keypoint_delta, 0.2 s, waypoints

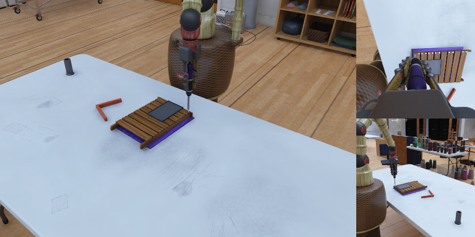R 49 645 1176, 0 100 -3, -65 -3 -76, 29. Base. Camera 828, 0 58 82, 100 0 0

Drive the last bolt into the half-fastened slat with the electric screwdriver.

R500500500481499478519500522
